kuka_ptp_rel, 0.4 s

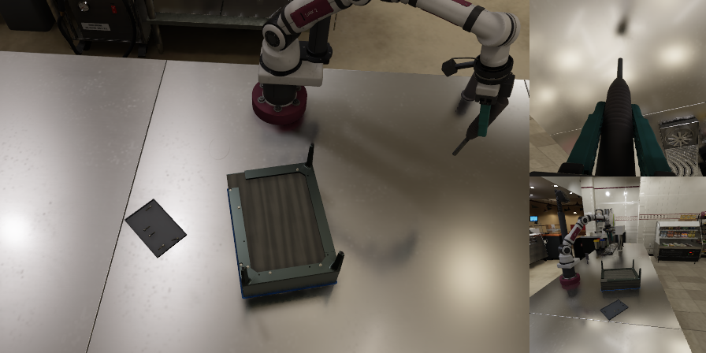R joints -57 37 55 -22 86 -35, 292 468 303, 11 26 -96, -92 40 0, 32. Camera 981 36 1108, -54 -5 -84, -8 100 0

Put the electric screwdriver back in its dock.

PTP_REL {A1 -10.71, A2 1.04, A3 -1.97, A4 -3.69, A5 0.44, A6 10.57}
GRIP(0.0)
